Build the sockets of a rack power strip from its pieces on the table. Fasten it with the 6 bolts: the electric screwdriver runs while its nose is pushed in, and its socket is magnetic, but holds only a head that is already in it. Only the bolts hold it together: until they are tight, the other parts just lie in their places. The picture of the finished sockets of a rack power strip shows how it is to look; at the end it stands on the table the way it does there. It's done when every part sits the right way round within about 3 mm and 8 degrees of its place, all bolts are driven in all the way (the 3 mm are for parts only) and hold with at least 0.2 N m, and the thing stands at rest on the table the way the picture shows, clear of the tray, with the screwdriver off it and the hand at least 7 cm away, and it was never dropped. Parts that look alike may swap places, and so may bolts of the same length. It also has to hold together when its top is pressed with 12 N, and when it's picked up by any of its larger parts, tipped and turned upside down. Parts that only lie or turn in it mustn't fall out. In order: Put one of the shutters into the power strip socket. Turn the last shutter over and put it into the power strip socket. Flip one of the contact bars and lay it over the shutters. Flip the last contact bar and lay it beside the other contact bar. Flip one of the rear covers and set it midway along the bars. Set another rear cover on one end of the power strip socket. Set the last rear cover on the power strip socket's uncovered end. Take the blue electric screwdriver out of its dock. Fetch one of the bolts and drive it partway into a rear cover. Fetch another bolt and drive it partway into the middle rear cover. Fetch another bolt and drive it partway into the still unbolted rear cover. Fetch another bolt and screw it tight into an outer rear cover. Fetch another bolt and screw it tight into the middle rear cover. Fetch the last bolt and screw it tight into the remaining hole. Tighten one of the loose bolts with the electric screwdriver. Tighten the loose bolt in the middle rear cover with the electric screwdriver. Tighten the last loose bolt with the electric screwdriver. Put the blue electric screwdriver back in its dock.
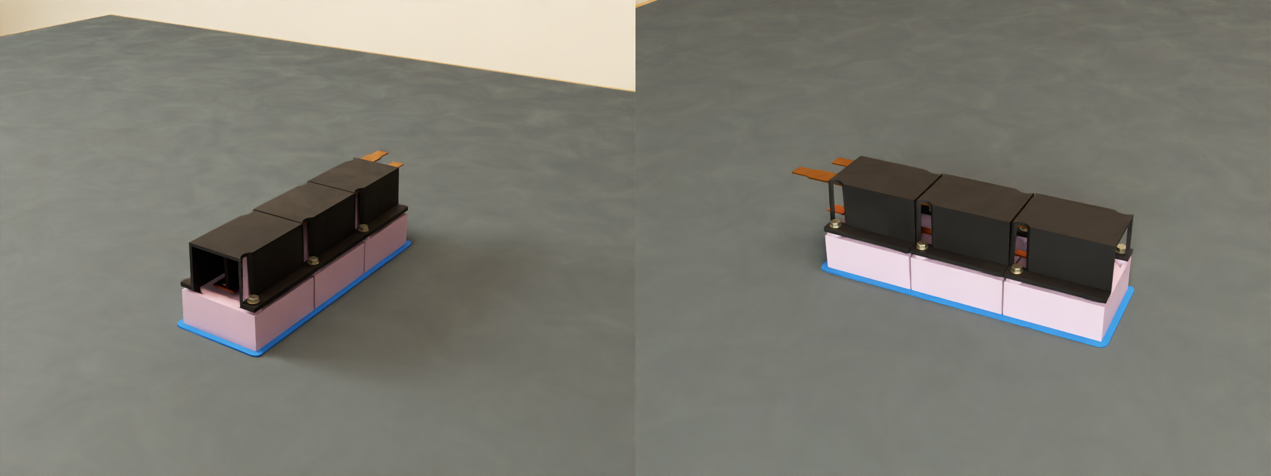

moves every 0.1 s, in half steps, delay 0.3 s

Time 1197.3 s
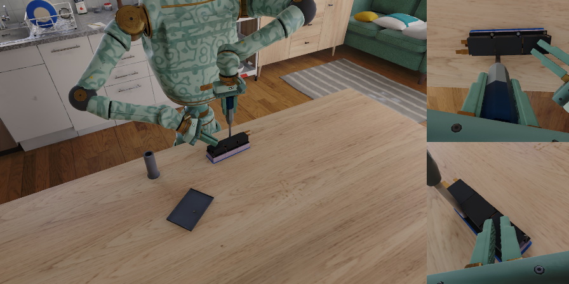C539 R494671462582557494493500400009e381615460 L508647478501600500404501472029e570564499

R500504500
R500506502
R500508502
R500506500 L500504500
R500504498 L500500500
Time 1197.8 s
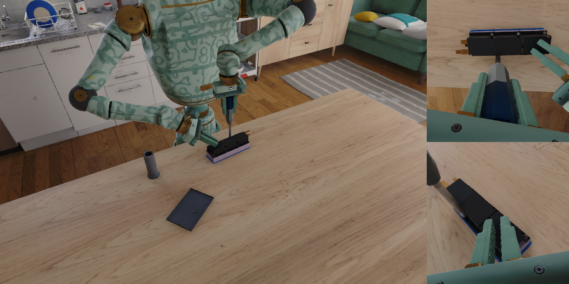C539 R494671462582557494493500400009e381615460 L508647478501600500404501472029e570564499

R500506500 L500496500
L500498502
R498506500
R498506500
hold
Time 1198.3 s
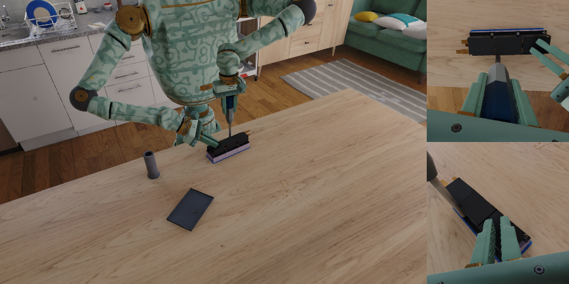C539 R494672462582557494493500400009e381615461 L508646478501600500404501472029e570563499

L500500500
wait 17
L500502500
L500506500
L500510500
L500510500
L500510500
L500510500
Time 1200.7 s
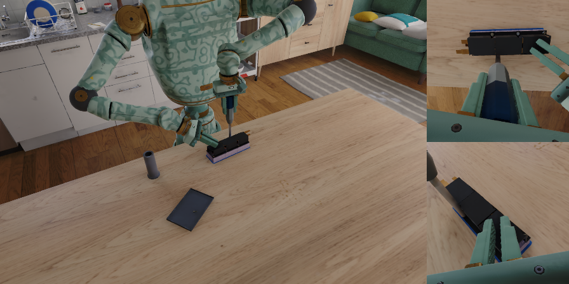C539 R494672462582557494493500400009e381615461 L508646478501600500404501472029e570563500

hold
hold
hold
hold
hold
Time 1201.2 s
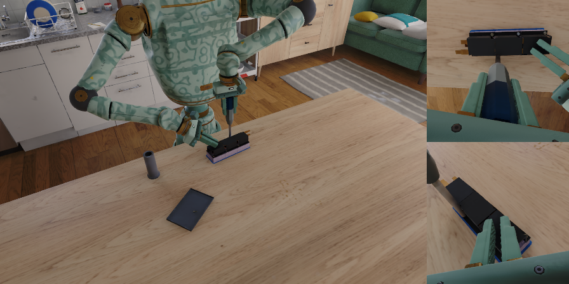C539 R494672462582557494493500400009e381615461 L508647478501600500404501472029e570564499

hold
hold
hold
hold
hold
